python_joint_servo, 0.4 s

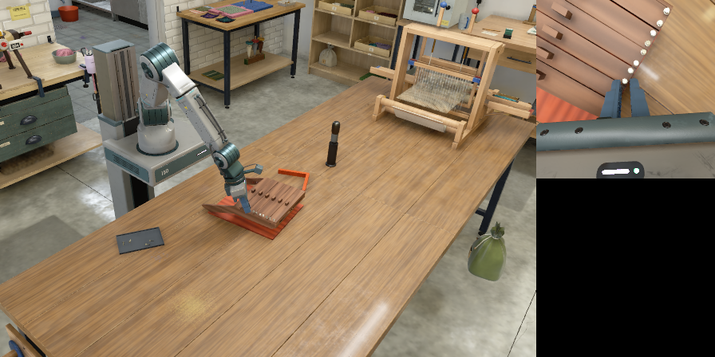R joints 36 38 32 117 -14 19 -42, 555 -32 852, 24 21 -95, 68 -73 1, 11. Torso joints 506. Base. Camera 1400 -1061 1863, -50 67 -55, 79 62 4
arm.servo_j([0.629, 0.671, 0.561, 2.034, -0.243, 0.327, -0.734])
arm.gripper.move(0.011)
torso.move(0.506)
base.move(0.000, 0.000, 0.000)

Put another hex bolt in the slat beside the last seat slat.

arm.servo_j([0.640, 0.653, 0.570, 2.039, -0.233, 0.338, -0.732])
